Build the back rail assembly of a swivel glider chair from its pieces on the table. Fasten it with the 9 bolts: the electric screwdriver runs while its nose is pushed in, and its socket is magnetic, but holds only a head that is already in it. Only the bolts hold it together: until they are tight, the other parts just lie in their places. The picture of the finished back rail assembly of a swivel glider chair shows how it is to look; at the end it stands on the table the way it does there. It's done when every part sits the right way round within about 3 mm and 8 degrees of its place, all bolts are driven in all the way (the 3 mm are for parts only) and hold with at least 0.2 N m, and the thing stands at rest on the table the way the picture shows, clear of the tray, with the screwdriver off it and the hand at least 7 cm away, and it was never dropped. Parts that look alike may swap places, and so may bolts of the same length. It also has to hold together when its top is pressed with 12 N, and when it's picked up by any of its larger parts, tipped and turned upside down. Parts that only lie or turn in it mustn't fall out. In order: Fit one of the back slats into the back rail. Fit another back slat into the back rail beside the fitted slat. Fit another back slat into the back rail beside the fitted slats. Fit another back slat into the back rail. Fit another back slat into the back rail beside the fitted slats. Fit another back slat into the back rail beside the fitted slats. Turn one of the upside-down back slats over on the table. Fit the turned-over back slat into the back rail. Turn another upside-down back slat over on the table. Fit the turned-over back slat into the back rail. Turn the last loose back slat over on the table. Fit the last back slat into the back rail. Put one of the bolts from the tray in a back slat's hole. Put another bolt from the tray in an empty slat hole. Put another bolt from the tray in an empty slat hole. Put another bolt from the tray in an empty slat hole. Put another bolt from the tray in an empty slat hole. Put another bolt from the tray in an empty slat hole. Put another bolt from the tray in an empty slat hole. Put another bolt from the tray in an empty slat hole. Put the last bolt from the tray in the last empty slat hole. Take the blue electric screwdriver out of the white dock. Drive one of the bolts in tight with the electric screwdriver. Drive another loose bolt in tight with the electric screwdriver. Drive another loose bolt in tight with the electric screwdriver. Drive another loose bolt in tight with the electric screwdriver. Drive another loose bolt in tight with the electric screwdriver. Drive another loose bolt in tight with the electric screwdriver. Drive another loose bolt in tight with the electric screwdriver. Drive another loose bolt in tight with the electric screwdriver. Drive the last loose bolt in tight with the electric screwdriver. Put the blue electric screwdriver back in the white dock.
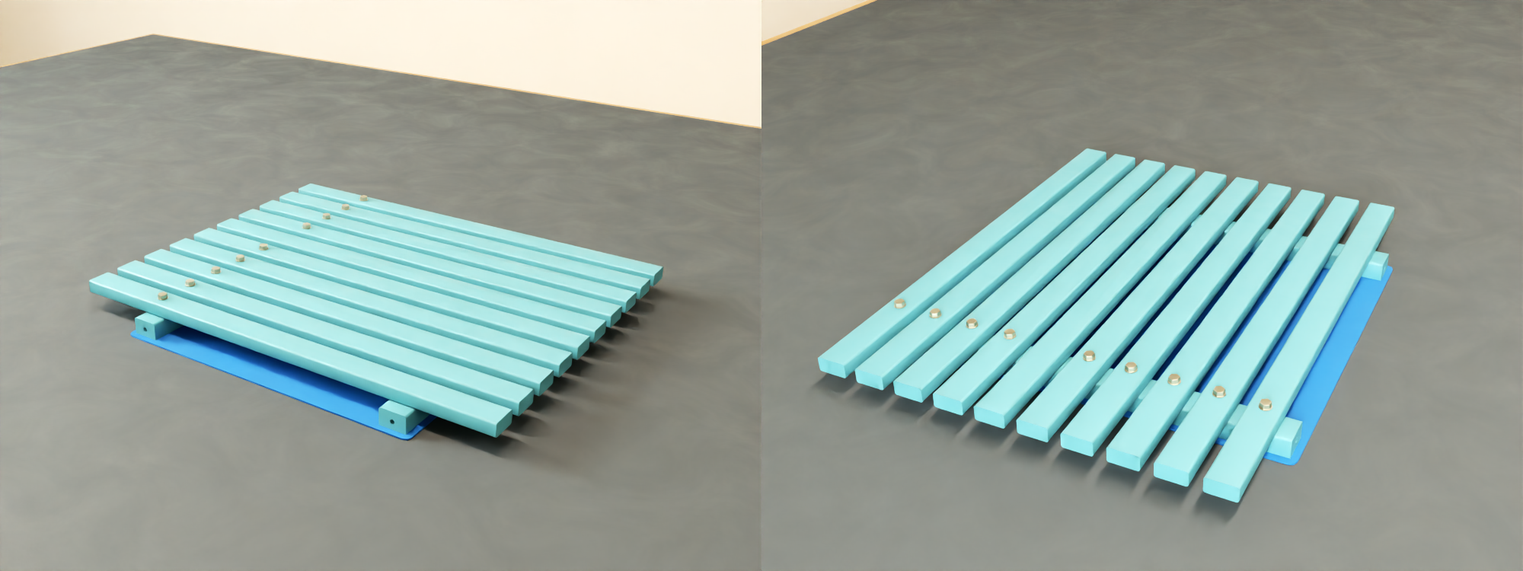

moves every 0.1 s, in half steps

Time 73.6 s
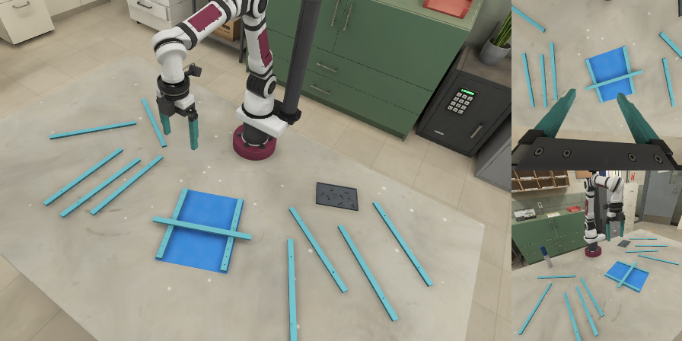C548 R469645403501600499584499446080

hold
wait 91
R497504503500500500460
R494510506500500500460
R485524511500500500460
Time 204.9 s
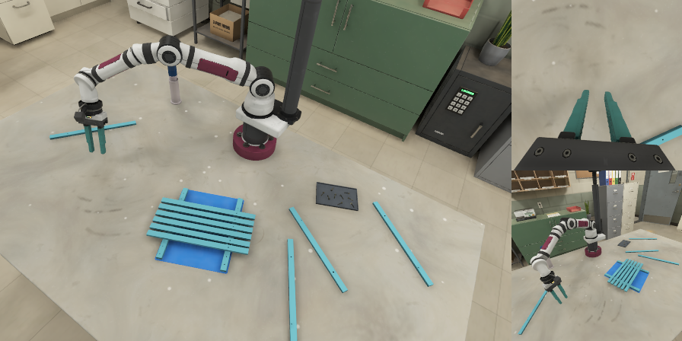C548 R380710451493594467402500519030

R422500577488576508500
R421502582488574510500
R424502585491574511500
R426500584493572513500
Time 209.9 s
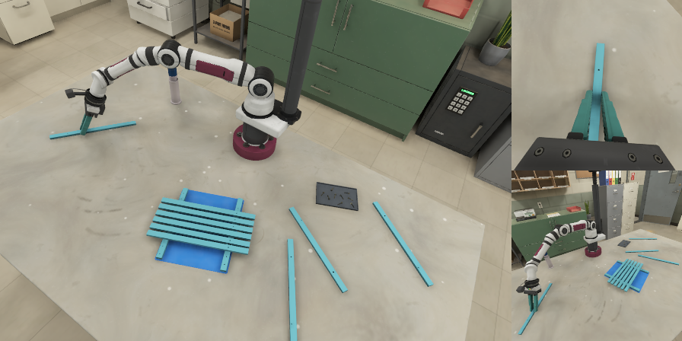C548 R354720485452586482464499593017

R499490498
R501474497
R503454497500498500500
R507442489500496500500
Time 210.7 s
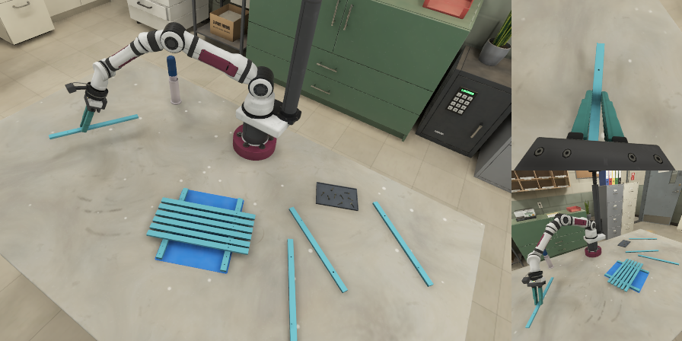C548 R364708474455586476451499587017

R577502423499466498500
R580502422499464498500
R585500423499464498500
R590500426499462498500
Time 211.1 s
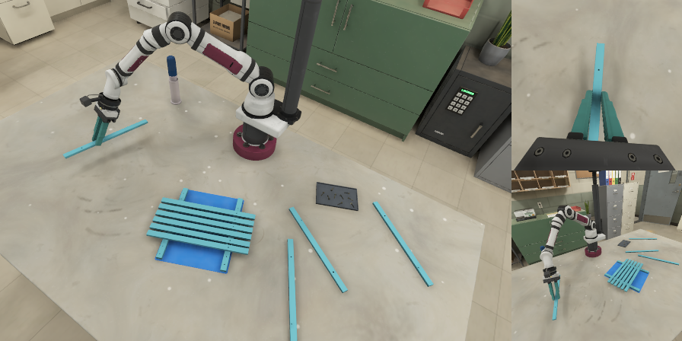C548 R381708457462586466431498572017

R595500428499460498500
R596500432499458498500
R597500436497458497500
R596500438497456497500
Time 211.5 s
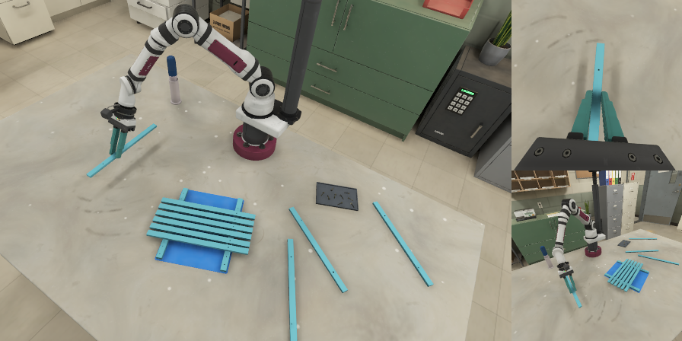C548 R401708443474586456412498548017

R595500443499454498500
R598500444499452498500
R603502449499450498500
R606500452499450496500
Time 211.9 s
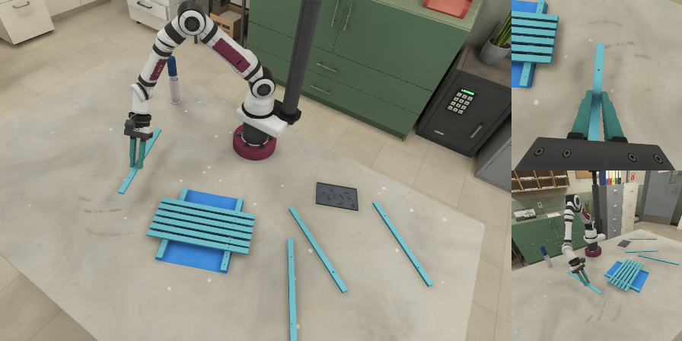C548 R422708431490586450401498515017

R607498454499446496500
R610498455497444499500
R611498459497440499500
R613500465499438496500
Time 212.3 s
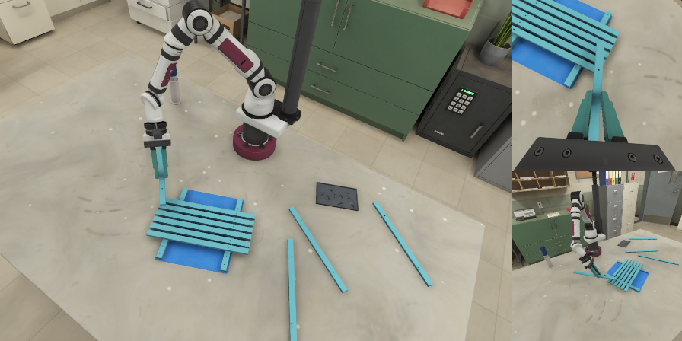C548 R445707421512586450404498474017

R614500468499434496500
R614498468499430496500
R612498469499428496500
R608498470499426496500
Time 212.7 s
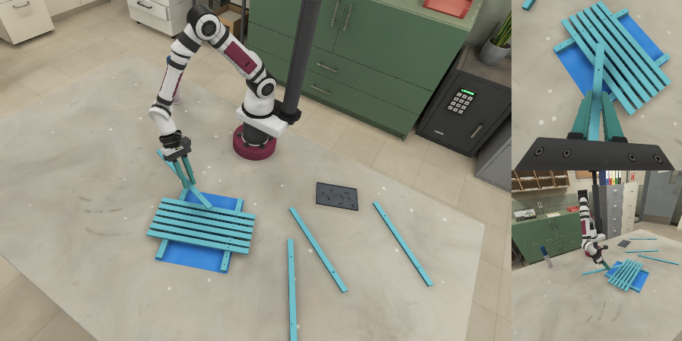C548 R470707413536586462429499430017

R604498469499422498500
R597498469499424498500
R586498475499432496500
R571500478499444496500
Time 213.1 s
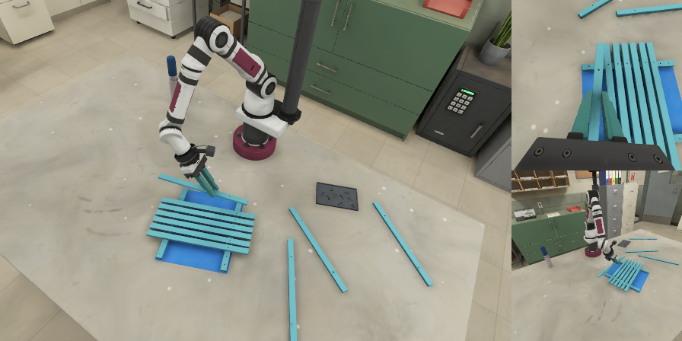C548 R490707407550585486474499403017

R548512485499460496500
R527524492499476498500
R512528498
R503524501498498501500
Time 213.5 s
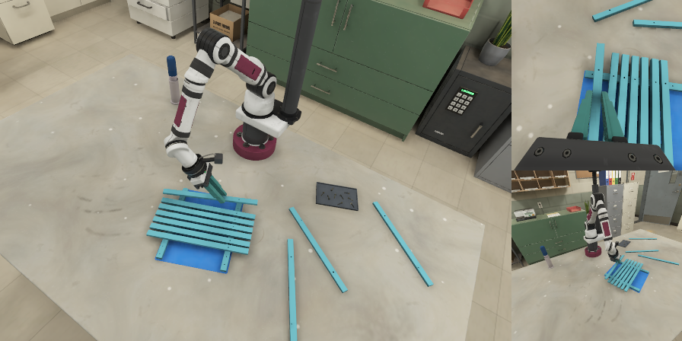C548 R496712406553585494489499401017

R500514500
hold
hold
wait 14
R498504501
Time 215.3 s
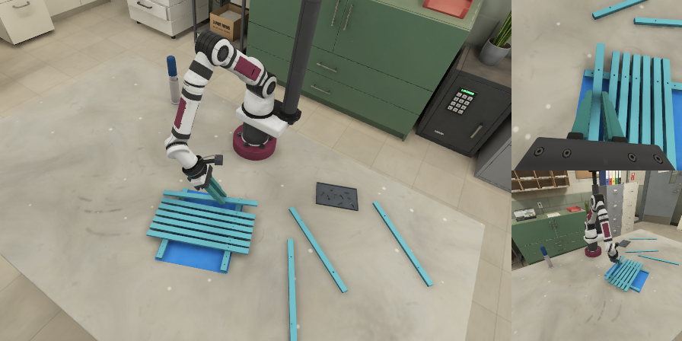C548 R496713406553585493489499401017

R498506501
R500506500502500499500
R500506500
R500508500
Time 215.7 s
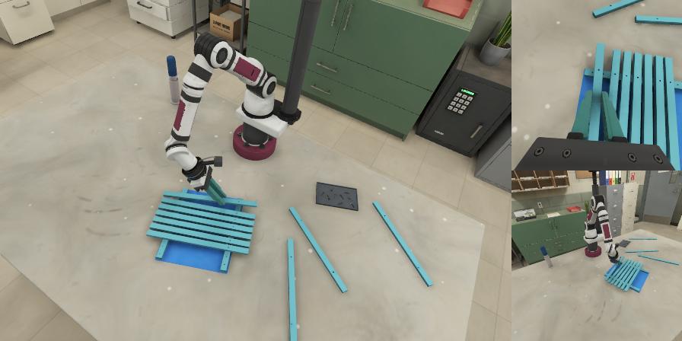C548 R496714406553585494489500401017

R500508500
R500506500
R500504500
R498502501
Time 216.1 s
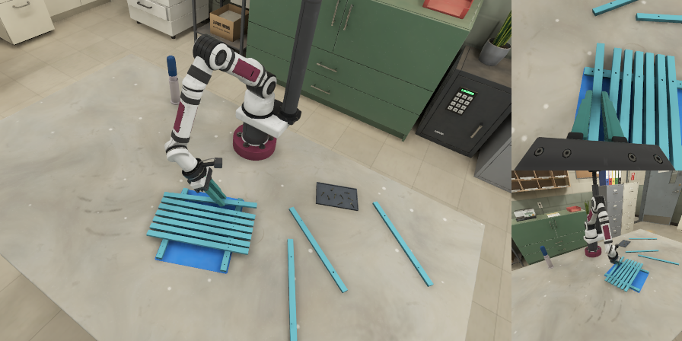C548 R496716406553585494489500401017

R496502499
R497502499
R499502496
hold
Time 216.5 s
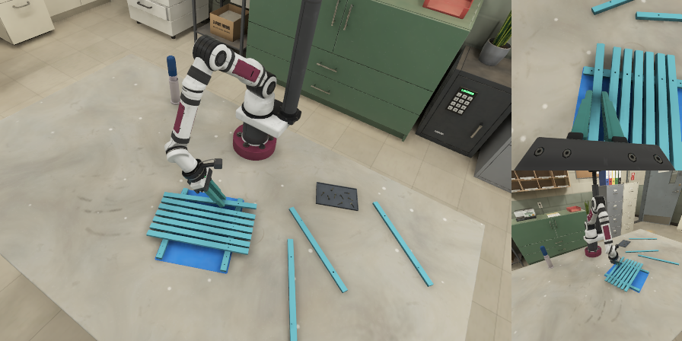C548 R496716405553585494489500401017

R502502499
hold
R503502501
R501502504
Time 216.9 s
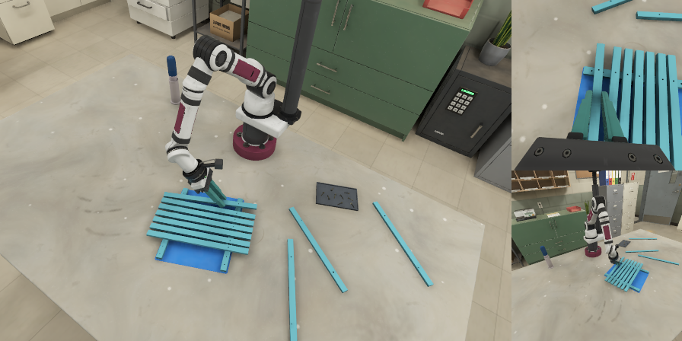C548 R496716405552585494489500401017

R499500504
R499500503
R496502501
hold
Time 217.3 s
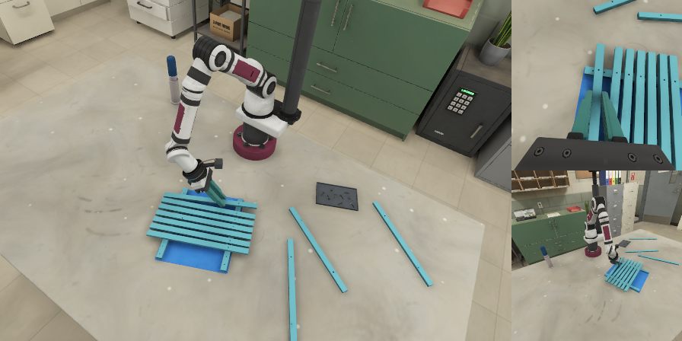C548 R496717406553585494490500401017

R497502499
R497500497
R497500497
R497502499
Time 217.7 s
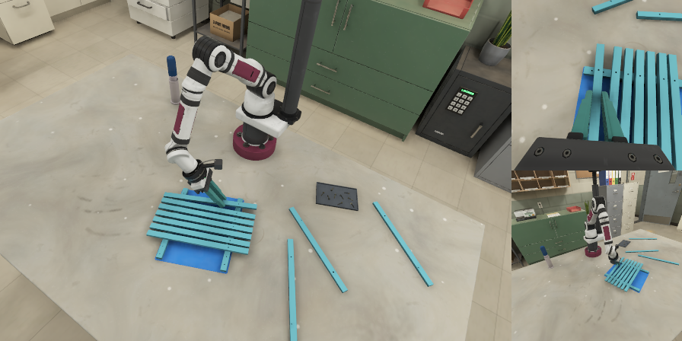C548 R496717405553585494489500401017

hold
R499502503500498500500
R499502504
R500502506500496500500
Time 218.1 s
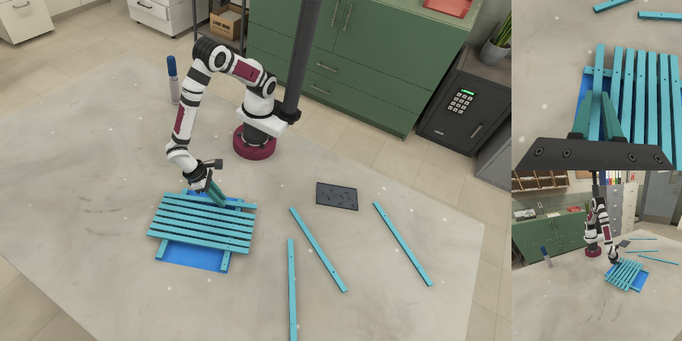C548 R496717406553585494490500400017

hold
R499502504500498500500
hold
hold
R498502501
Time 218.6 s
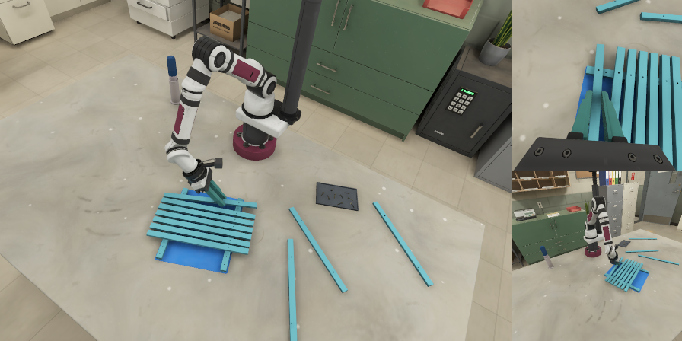C548 R496717407553585495492499400017

hold
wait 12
R498502501500500500515
R498502501500500500509
hold
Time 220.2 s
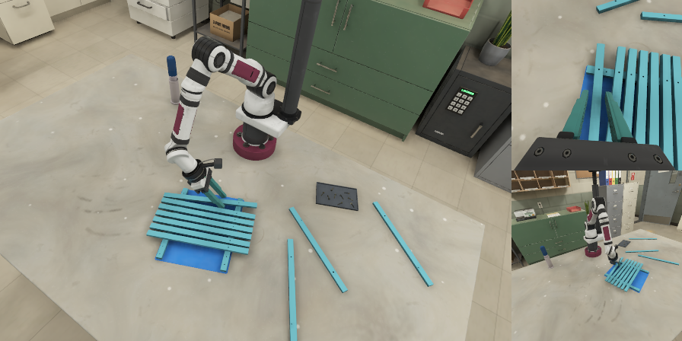C548 R496717407553585495492499400032

hold
hold
hold
R500498500
R500490500
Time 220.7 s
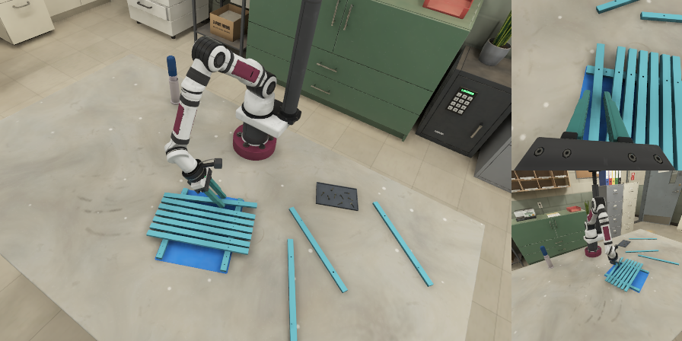C548 R496717407553585495492499400026

R502482499
R503480501
R502482506
R501488516500504500500
